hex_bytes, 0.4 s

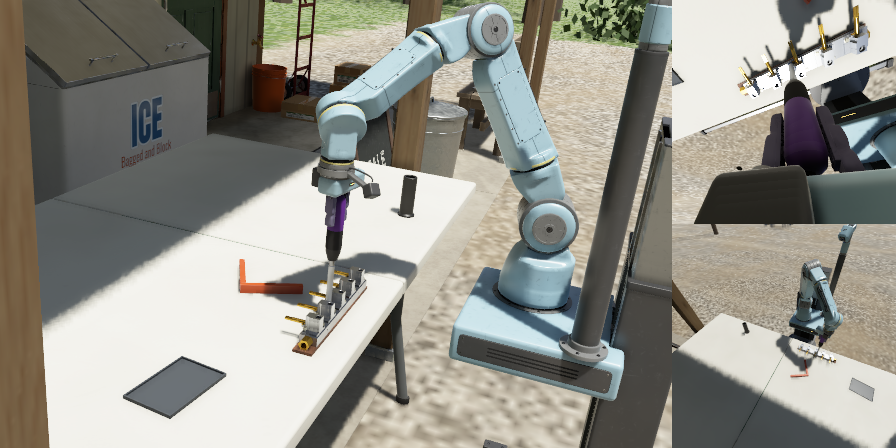R 35 503 1333, -1 100 1, 54 0 84, 32. Base. Camera 720, 3 36 93, 100 -9 0

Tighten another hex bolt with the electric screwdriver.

760770733800800800FFF800800800
